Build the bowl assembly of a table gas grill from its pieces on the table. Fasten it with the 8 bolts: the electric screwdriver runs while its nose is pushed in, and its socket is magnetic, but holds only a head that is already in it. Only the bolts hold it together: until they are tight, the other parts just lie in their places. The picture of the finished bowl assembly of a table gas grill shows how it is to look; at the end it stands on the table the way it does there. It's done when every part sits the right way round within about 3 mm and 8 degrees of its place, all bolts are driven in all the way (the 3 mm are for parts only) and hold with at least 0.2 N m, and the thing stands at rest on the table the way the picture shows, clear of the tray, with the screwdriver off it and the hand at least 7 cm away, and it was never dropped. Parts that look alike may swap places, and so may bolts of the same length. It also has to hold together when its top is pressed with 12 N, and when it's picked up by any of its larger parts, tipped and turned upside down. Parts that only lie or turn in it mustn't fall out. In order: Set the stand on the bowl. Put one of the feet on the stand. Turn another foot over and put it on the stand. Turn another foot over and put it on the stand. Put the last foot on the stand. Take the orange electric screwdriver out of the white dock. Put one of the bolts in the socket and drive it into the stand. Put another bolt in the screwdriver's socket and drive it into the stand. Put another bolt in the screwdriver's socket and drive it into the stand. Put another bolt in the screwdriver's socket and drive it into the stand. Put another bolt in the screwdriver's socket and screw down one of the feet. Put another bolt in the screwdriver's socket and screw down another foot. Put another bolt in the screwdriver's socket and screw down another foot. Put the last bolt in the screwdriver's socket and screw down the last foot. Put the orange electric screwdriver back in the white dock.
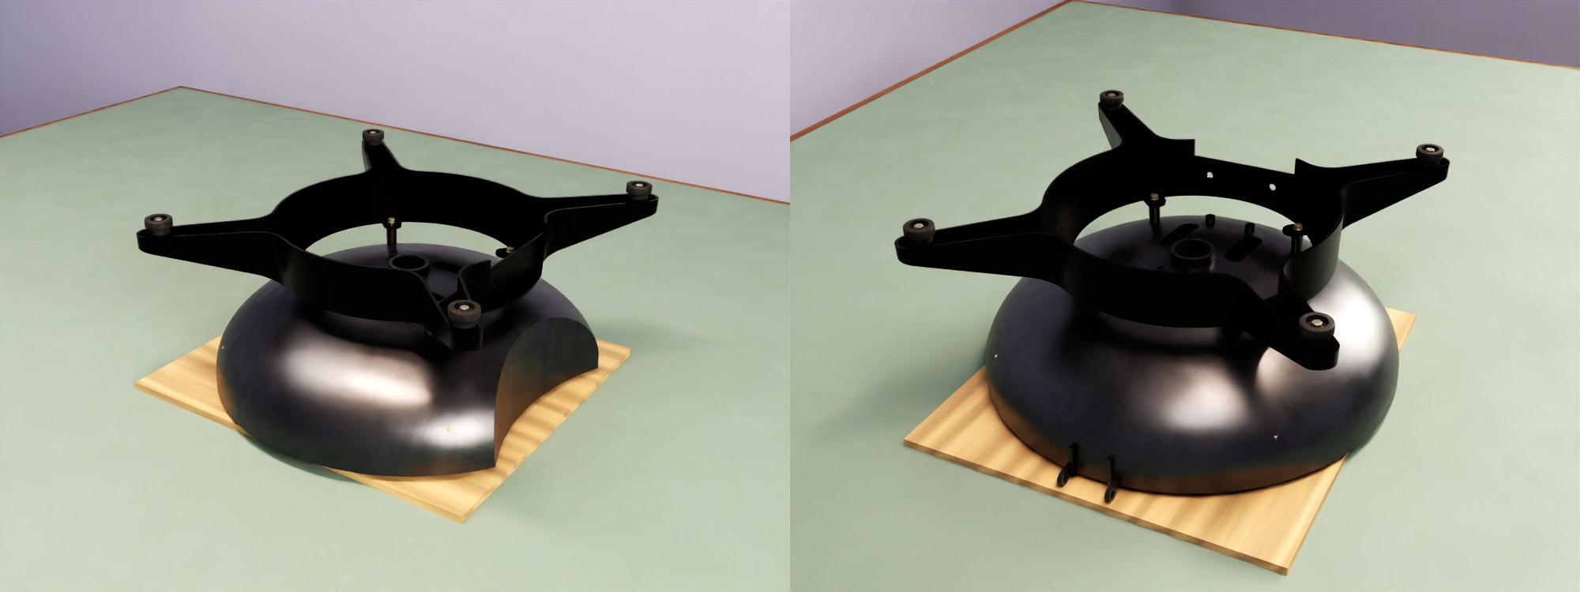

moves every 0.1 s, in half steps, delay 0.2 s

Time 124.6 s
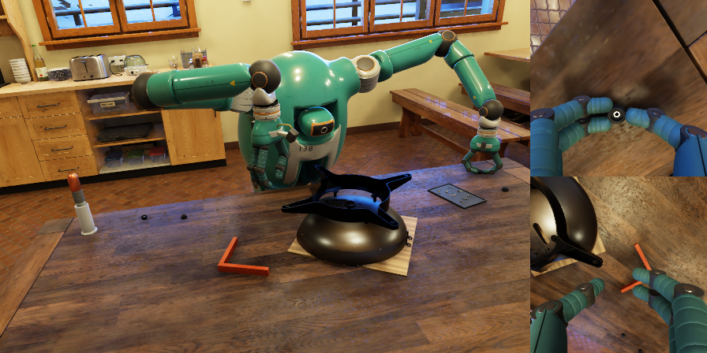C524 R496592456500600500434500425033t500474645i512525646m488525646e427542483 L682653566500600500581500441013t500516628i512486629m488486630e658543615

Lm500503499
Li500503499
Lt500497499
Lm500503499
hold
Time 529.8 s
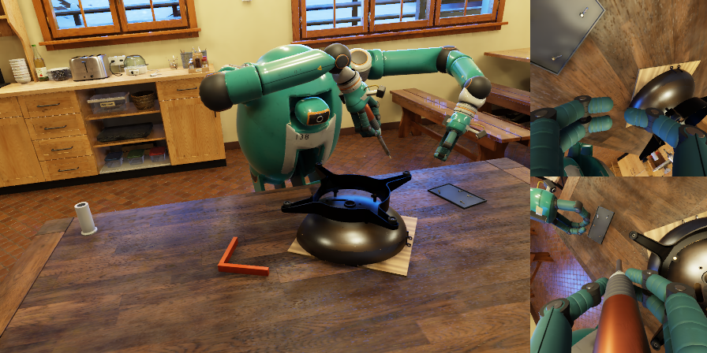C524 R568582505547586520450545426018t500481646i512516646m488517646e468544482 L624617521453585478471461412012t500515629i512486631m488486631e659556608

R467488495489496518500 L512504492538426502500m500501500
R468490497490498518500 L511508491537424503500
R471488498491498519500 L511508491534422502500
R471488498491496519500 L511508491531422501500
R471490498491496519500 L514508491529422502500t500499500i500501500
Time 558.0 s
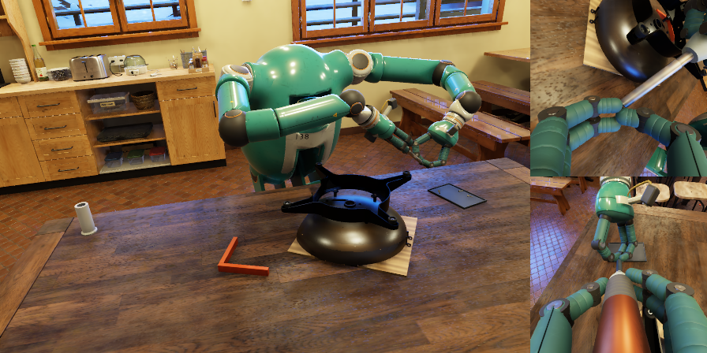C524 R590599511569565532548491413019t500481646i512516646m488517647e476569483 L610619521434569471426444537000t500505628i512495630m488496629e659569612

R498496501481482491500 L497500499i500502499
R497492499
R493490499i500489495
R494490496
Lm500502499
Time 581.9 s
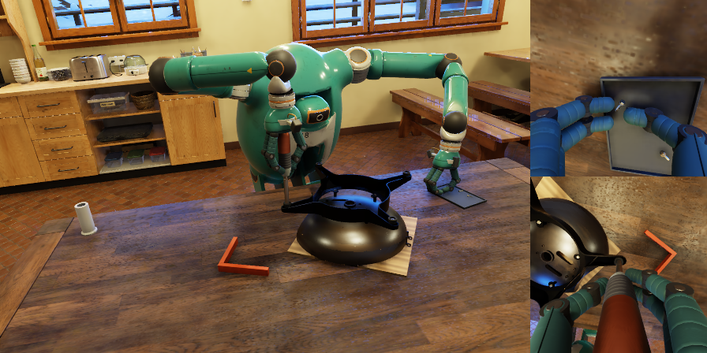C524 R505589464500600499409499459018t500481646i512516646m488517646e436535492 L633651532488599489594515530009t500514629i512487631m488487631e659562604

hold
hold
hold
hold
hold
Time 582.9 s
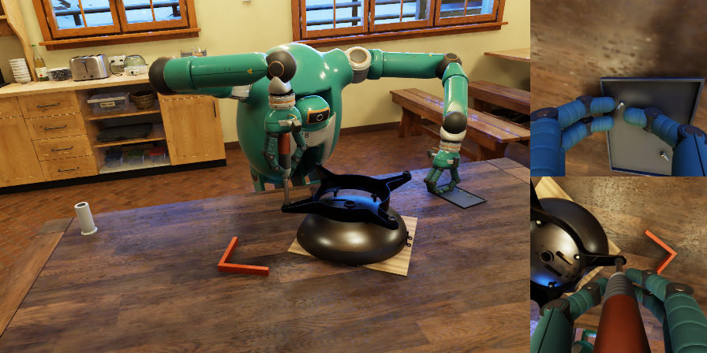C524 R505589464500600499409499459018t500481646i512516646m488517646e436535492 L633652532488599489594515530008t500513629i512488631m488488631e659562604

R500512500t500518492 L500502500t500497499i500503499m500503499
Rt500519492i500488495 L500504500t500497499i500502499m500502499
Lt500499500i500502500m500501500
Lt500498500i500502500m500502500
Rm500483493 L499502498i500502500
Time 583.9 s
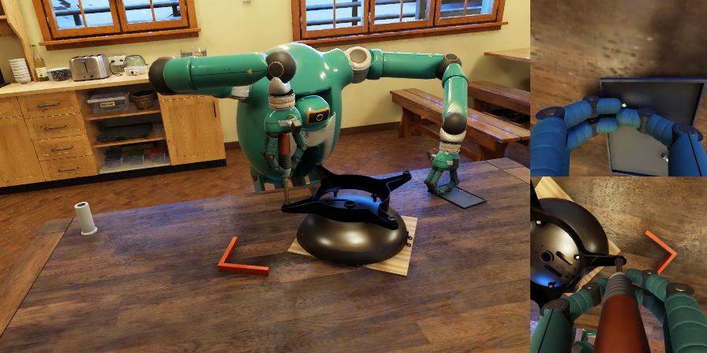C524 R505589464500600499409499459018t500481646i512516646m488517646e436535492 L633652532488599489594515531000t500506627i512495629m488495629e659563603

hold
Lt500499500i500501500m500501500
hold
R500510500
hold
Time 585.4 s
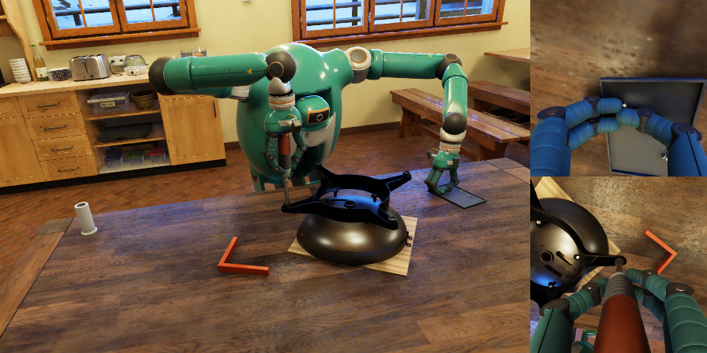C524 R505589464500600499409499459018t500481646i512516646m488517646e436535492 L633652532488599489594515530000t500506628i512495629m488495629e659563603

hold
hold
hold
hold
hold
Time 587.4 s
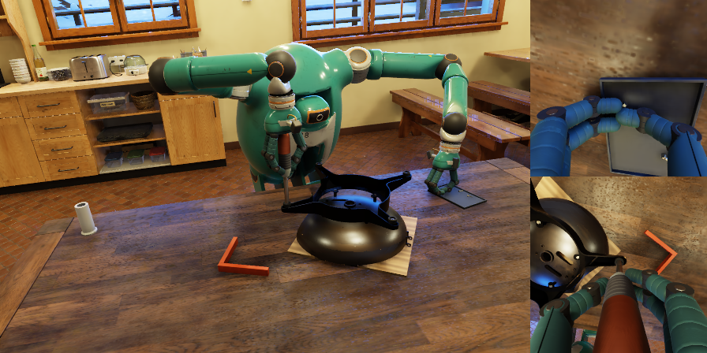C524 R505589464500600499409499459018t500481646i512516646m488517646e436535492 L633652532488599489594515530000t500506628i512495629m488495629e659563603

hold
hold
hold
hold
hold
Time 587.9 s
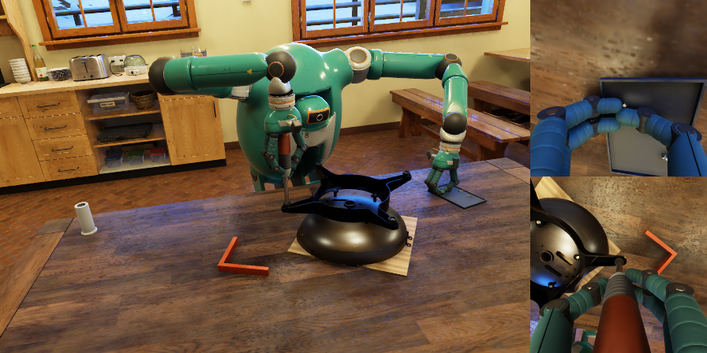C524 R505589464500600499409499459018t500481646i512516646m488517646e436535492 L633652532488599489594515530000t500506628i512495629m488495629e659563603

hold
hold
hold
hold
hold
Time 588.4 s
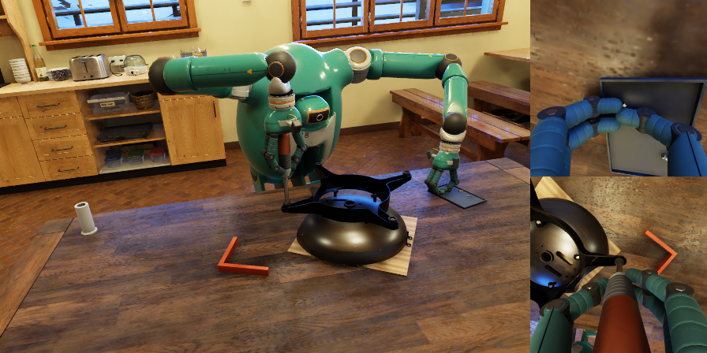C524 R505589464500600499409499459018t500481646i512516646m488517646e436535492 L633652532488599489594515530000t500506628i512495629m488495629e659563603

hold
hold
hold
hold
hold
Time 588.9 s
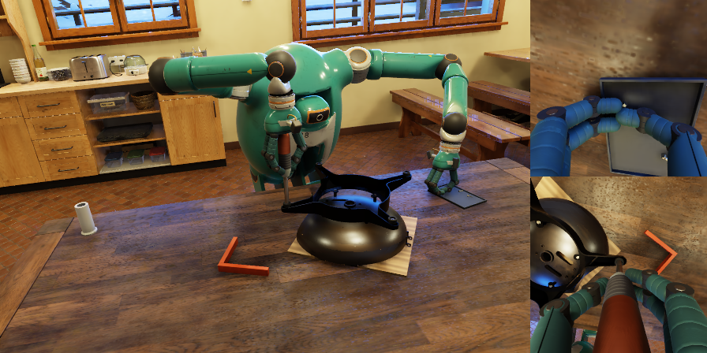C524 R505589464500600499409499459018t500481646i512516646m488517646e436535492 L633652532488599489594515530000t500506628i512495629m488495629e659563603

hold
hold
hold
hold
hold
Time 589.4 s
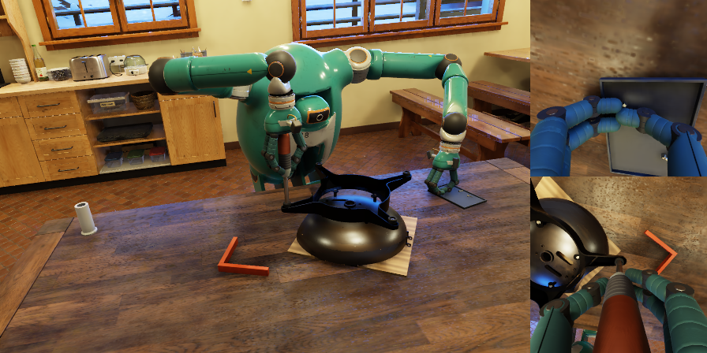C524 R505589464500600499409499459018t500481646i512516646m488517646e436535492 L633652532488599489594515530000t500506628i512495629m488495629e659563603

hold
hold
hold
hold
hold
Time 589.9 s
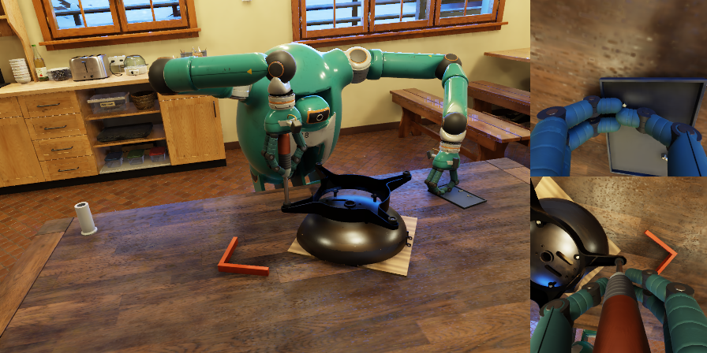C524 R505589464500600499409499459018t500481646i512516646m488517646e436535492 L633652532488599489594515530000t500506628i512495629m488495629e659563603

hold
hold
hold
hold
hold
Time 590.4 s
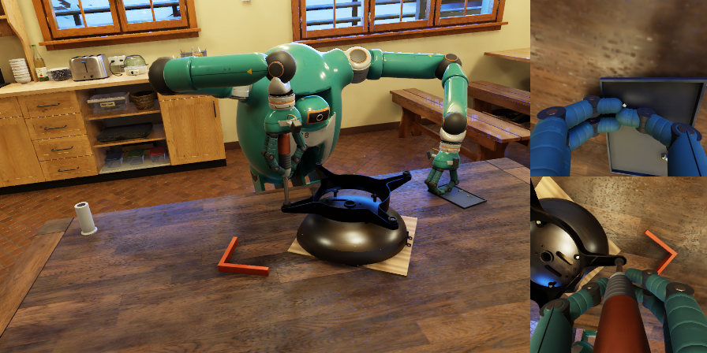C524 R505589464500600499409499459018t500481646i512516646m488517646e436535492 L633652532488599489594515530000t500506628i512495629m488495629e659563603

hold
hold
hold
hold
hold
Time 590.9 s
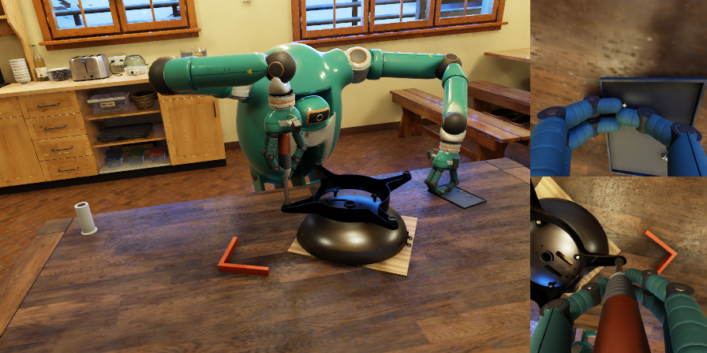C524 R505589464500600499409499459018t500481646i512516646m488517646e436535492 L633652532488599489594515530000t500506628i512495629m488495629e659563603

R500502500 L500494500
R500488500 L500478500
R506470504501498497500 L498460496498514501500
R516450510504496494500i500486494 L496450495492536502500
R532448521506494489500 L491452495487556501500
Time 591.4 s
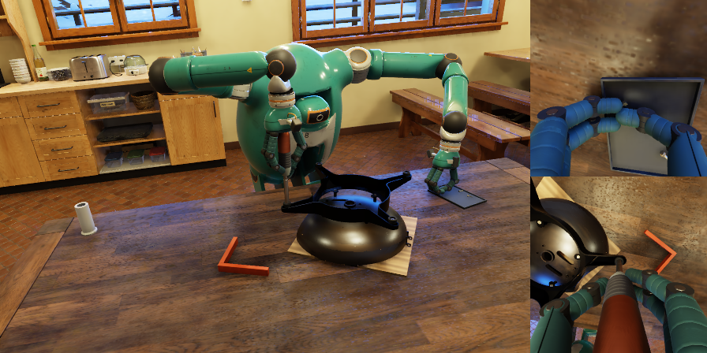C524 R505588464500600499409499459018t500481646i512516646m488517646e436535492 L633650532488599489594515530000t500506628i512495629m488495629e659562604

R548472528506492484500 L489464496486570502500
R556494531508490483500 L487472495482578504500
R559502532510490482500 L487478495479578503500
R559502532509490481500 L487480495476578500500
R557500533506490480500 L486480493474578501500
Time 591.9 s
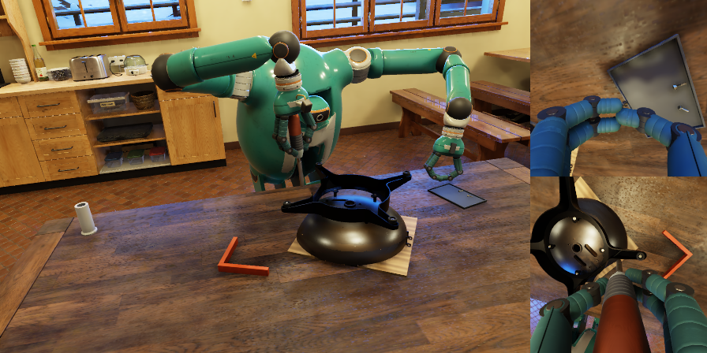C524 R515579470511599504412511454018t500481646i512516646m488517646e439533492 L630639531479597486596517477000t500506628i512495629m488495629e659557607

R557502533506490480500e515506493 L484480494471578500500
R558504535507490481500 L486480493471578498500
R558506535507490481500 L487480495469576499500
R558508535506492480500 L486482493466576498500
R559506537505492478500 L486482493463576497500e500498504
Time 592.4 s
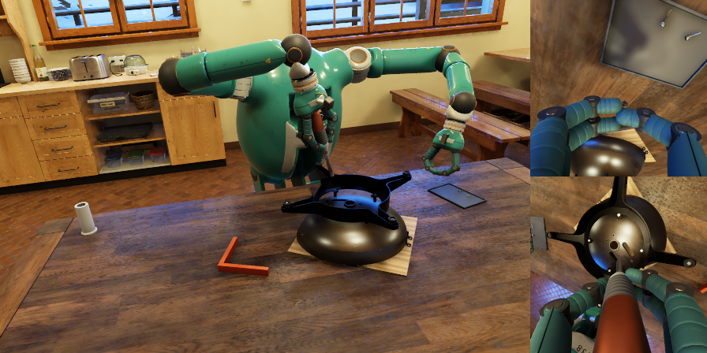C524 R531580479527595512421529447018t500481646i512516646m488517646e443536489 L626633529467593482555503417000t500506628i512495629m488495629e659556610

R559508537504490480500 L485482496463574495500
R559508532504490480500 L487480495461572496500
R558510530503492479500 L487482495458572495500
R558508530503492479500 L487480495455572494500
R558510535503490479500e526520490 L487478495455570494500
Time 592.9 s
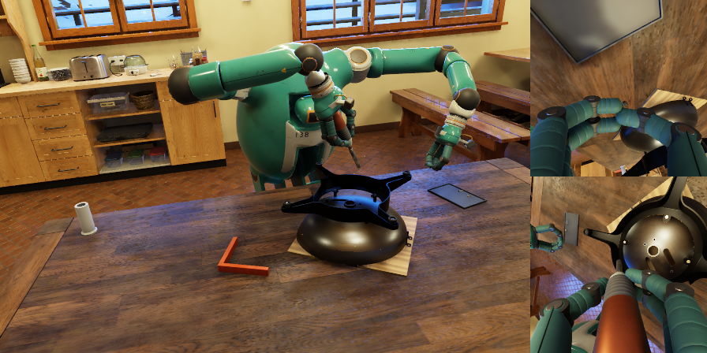C524 R548582489543588520432546442018t500481646i512516646m488517646e449541486 L622627527456587478490471405000t500506628i512495629m488495629e659557611

R558510535503492479500 L486480493455568492500
R560510534503492479500 L486484493452568491500
R561508536503492479500 L485480491448566493500
R560514534503492479500 L483482492448564493500
R562518533502494479500 L483482492447564491500
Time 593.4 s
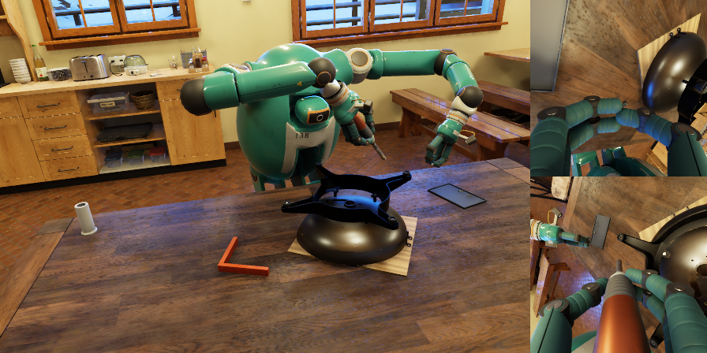C524 R564584498557578526448559439018t500481646i512516646m488517646e456548484 L618621525445580474437441450000t500506628i512495629m488495629e659560613

R562524533502494481500 L483484492445562490500e497516499
R556530531502496486500 L481492491450554492500
R547536525 L480500490459540492500
R534534515499500498500 L481510491475526494500
R522522510 L481510493
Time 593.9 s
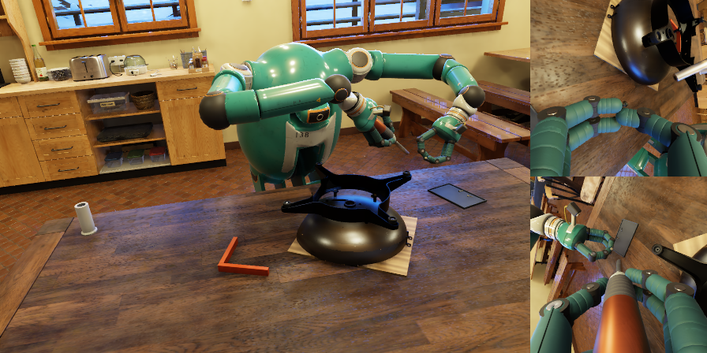C524 R581590508568566532462569438018t500481646i512516646m488517646e467557483 L613617523435571471424439522000t500506628i512495629m488495629e659565613

R511512506 L487510495498502501500
hold
hold
hold
hold
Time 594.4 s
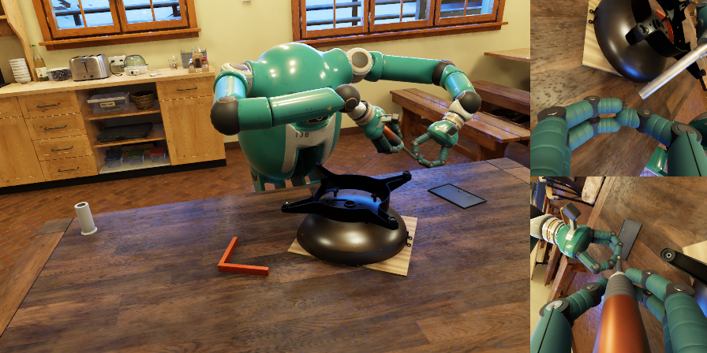C524 R587596510569566531463569438018t500481646i512516646m488517646e472560483 L609619521434569471426444538000t500506628i512495629m488495629e658569612

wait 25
R506502499
R513504500
R514504502498500501500
R512504501
R507502501
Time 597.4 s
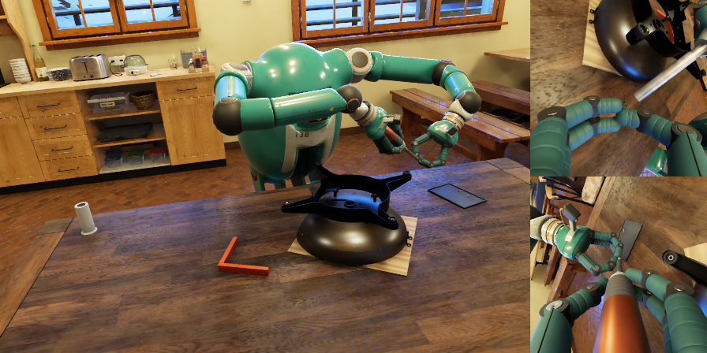C524 R588596510569566531463569437018t500481646i512516646m488517646e474561483 L609619521434569471426444537000t500506628i512495629m488495629e658569612

R505502502500502500500
hold
hold
hold
R500498500
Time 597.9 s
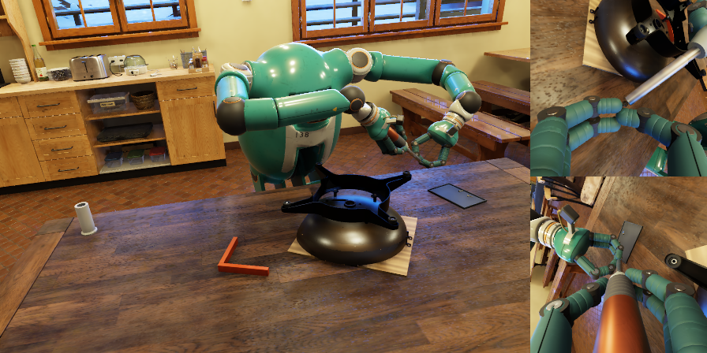C524 R590597511569566530462568437018t500481646i512516646m488517646e476561483 L609619521434569471426444537000t500506628i512495629m488495629e658569612

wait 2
R501502502
R503504501495494498500
R503504501481482493500
R501502502464466484500e504500498
R502502504444448475500 Li500501500
R499500503433434469500
R499498503428430467500
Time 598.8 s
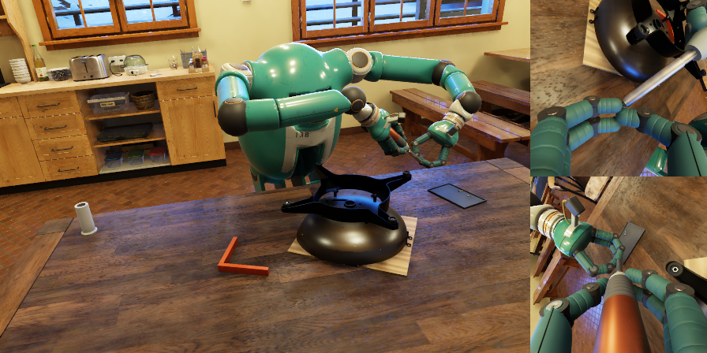C524 R591598511569566530476560424018t500481646i512516646m488517646e477561483 L609619521434569471426444537000t500506628i512495629m488495629e658569612

R499502503427430465500
R501502502428430467500e500506500 Lm500501500
R501502502428432469500 Lt500498499i500502499
R501500502433434469500 Lm500502499
R500500500444444473500 Li500503499
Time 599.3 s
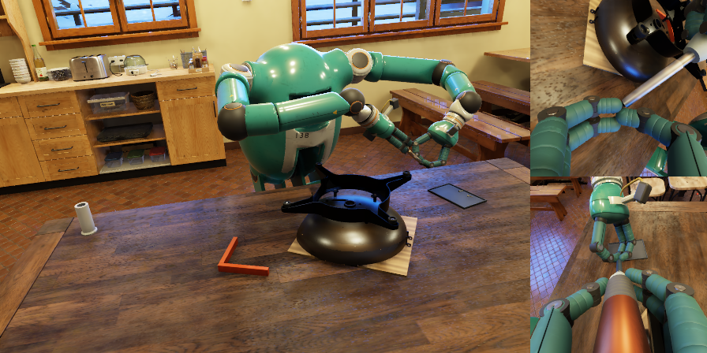C524 R591598512569565531542498409018t500481646i512516646m488517646e476564483 L609619521434569471426444537000t500506628i512495630m488495629e658569612

R500498500466468485500 Lt500497499m500503499
R497494499 Lt500498499m500502499
R495492498 Lt500499500m500501500
R492490497 Li500501500
hold
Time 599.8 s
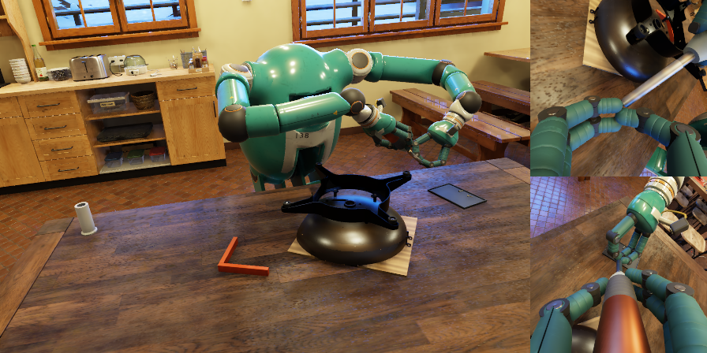C524 R590598512569566531568457441018t500481646i512516646m488517646e476566483 L609619521434569471426444537000t500505628i512496630m488496629e658569612

hold
Lt500498499i500501499
L500500500
hold
hold
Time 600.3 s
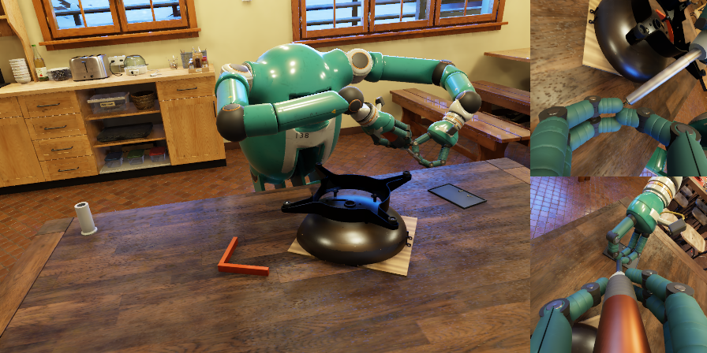C524 R589597511569565531568457440018t500481646i512516646m488517646e475565483 L609619521434569471426444537000t500506629i512496630m488496630e658569612

hold
hold
hold
hold
hold
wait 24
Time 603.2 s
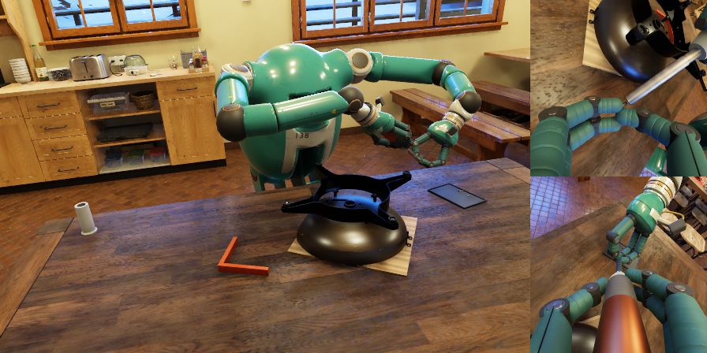C524 R589597511569565531568457440018t500481646i512516646m488517646e475565483 L609619521434569471426444537000t500505628i512496630m488496630e658569612

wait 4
L500502500
Lt500500499i500500499m500500499
Lt500504500i500496500m500496500
Lt500507501i500492501m500492501
Lt500508501
Lt500505501i500495501
hold
